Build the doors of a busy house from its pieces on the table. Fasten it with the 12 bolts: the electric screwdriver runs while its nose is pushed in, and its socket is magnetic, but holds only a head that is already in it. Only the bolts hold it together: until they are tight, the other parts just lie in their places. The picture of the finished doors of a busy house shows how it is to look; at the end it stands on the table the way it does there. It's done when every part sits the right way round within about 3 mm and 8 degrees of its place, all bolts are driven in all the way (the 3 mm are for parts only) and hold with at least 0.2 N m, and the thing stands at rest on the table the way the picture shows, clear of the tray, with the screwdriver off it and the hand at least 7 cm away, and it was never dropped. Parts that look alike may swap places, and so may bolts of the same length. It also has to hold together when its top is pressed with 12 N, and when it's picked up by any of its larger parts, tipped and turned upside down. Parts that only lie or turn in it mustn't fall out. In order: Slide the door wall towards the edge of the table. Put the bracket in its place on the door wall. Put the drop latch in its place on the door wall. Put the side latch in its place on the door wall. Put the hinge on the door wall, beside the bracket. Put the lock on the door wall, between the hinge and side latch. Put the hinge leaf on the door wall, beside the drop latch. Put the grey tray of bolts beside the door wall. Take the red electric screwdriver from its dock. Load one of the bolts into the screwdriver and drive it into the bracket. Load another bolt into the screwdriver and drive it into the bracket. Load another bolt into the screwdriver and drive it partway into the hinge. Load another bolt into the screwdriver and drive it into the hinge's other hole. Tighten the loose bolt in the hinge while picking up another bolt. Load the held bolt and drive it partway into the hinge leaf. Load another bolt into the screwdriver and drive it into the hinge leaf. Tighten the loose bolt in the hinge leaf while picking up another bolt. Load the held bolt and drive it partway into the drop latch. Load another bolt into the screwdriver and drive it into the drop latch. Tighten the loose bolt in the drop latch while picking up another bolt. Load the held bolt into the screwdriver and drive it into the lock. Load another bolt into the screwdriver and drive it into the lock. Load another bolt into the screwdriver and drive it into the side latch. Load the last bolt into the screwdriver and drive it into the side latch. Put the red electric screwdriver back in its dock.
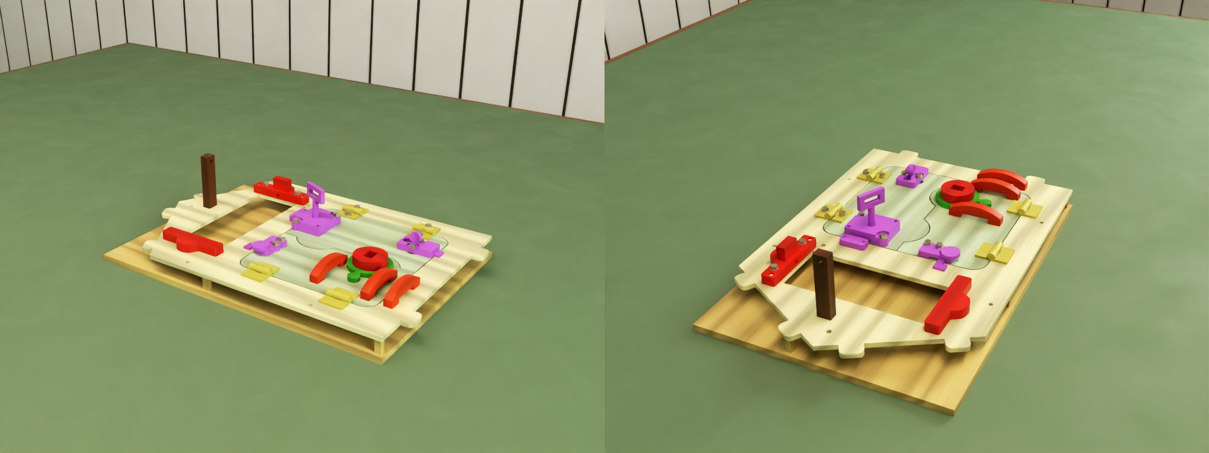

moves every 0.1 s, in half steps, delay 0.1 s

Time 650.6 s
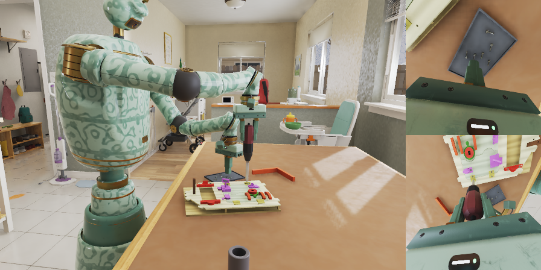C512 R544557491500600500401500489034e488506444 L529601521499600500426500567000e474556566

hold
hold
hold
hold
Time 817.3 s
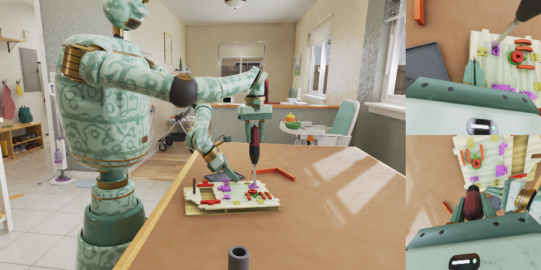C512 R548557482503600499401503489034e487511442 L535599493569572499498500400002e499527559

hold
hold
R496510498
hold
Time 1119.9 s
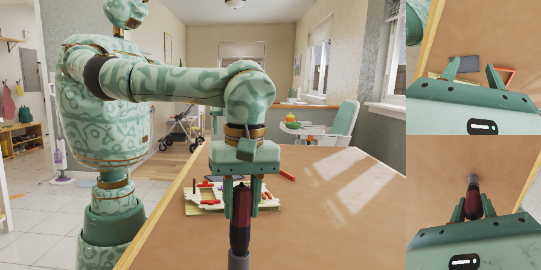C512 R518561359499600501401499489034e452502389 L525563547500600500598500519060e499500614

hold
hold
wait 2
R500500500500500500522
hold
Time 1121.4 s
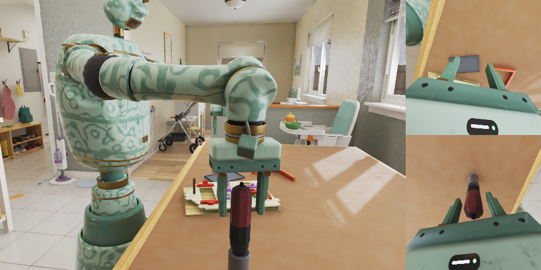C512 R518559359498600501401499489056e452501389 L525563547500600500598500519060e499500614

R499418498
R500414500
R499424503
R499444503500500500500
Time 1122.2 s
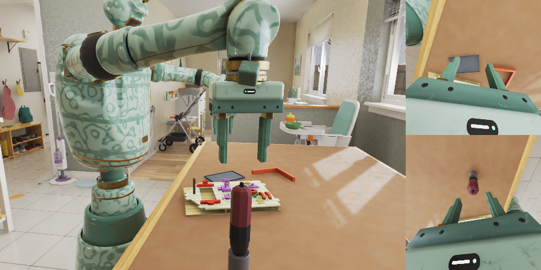C512 R518536359499600501401499489056e452492388 L525563547500600500598500519060e499500614

hold
hold
hold
hold
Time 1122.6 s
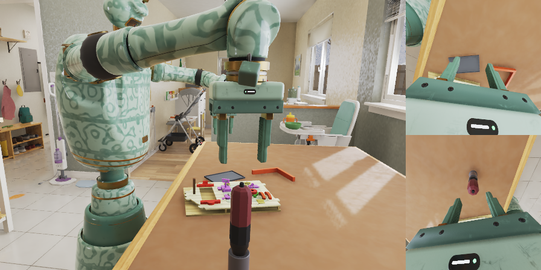C512 R518536359499600501401499489056e452492388 L525563547500600500598500519060e499500614

hold
hold
hold
hold
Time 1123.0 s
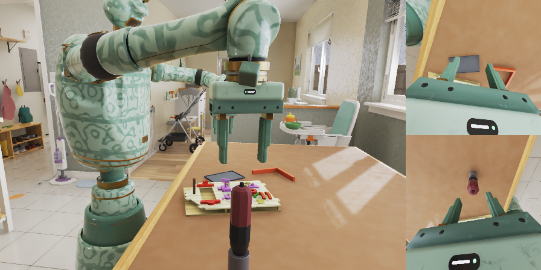C512 R518536359499600501401499489056e452492388 L525563547500600500598500519060e499500614

done
